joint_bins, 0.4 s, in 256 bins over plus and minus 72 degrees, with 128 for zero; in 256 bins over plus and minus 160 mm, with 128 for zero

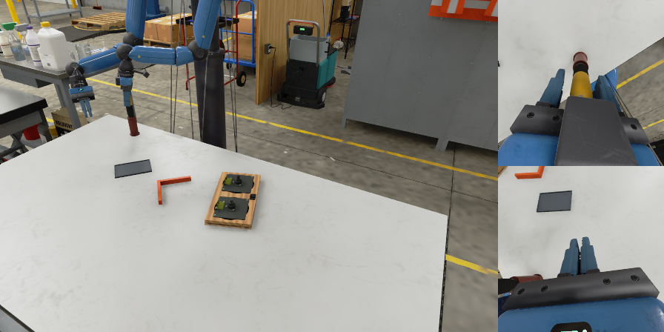R joints 14 10 74 48 -73 97, 565 -176 169, 39 63 -67, 85 -52 0, 7. L joints -47 10 88 0 -90 0, 388 -115 178, 10 -10 -99, -73 -68 0, 56. Torso joints 838. Base. Camera 1398 1106 791, -73 -40 -55, -49 87 1

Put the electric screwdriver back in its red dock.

128 128 128 128 128 128 24 128 130 142 128 113 128 151 128 128 128 128
